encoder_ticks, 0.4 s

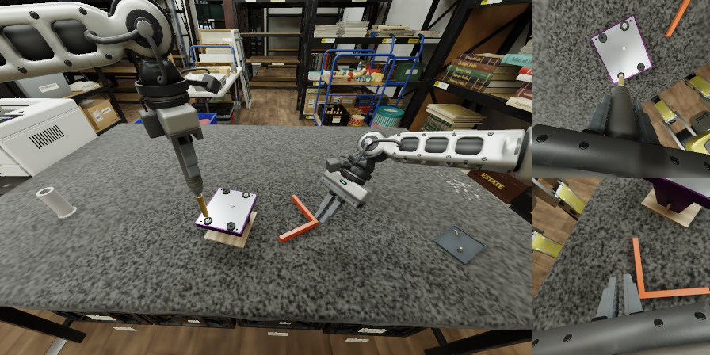R joints 97 47 -115 92 -50 66 -93, 423 -160 92, -27 48 -84, 85 52 2, 9. L joints 113 38 -95 101 -71 96 10, 422 140 265, 0 0 -100, -81 -58 0, 32. Torso joints 351. Base. Camera 126 -3 474, 77 -2 -64, -3 -100 0
3156,2582,736,3089,1484,2801,989,9,3331,2477,972,3202,1245,3136,2158,32,351,0,0,2048

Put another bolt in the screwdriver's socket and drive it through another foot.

3230,2712,656,3131,1386,2837,927,10,3349,2474,961,3196,1259,3135,2153,0,345,0,0,2048
